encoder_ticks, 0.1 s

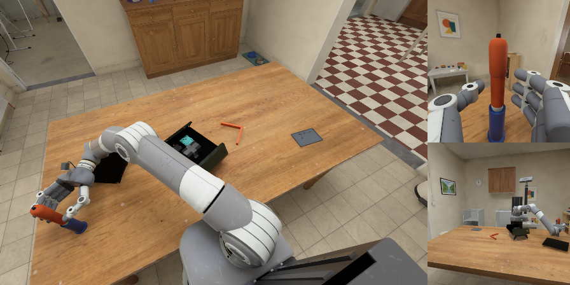R joints -29 74 11 58 15 133 -90, 400 534 146, -87 49 2, 49 87 -2, 57, tips 0 -41 176, 30 39 178, 0 39 178, -30 39 178. Torso joints 672. Base. Camera 9 125 774, 56 -26 -79, -42 -91 0
1720,2892,2175,2703,2217,3564,1025,57,0,-41,176,30,39,178,0,39,178,-30,39,178,672,0,0,2048

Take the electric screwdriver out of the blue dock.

1724,2859,2180,2726,2220,3565,1036,58,0,-42,175,30,39,178,0,39,178,-30,40,178,672,0,0,2048
